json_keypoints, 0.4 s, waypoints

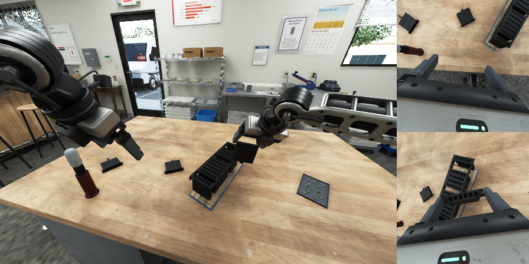R 565 -55 227, 54 25 -81, 17 -97 -19, 93. L 347 280 288, 42 0 -91, -12 -99 -6, 108. Base. Camera 129 22 473, 87 22 -45, 24 -97 0
{"right": {"points": [500.3, -85.1, 323.4, 555.3, -0.6, 237.3, 574.5, -110.0, 216.4]}, "left": {"points": [296.7, 279.8, 397.2, 339.4, 216.4, 284.8, 355.4, 343.0, 292.1]}, "base": [0.0, 0.0, 0.000]}

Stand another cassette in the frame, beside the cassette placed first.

{"right": {"points": [472.0, 12.5, 293.9, 576.9, 55.4, 230.3, 554.4, -39.4, 207.8]}, "left": {"points": [296.4, 280.4, 396.9, 339.0, 217.0, 284.4, 354.9, 343.7, 291.7]}}
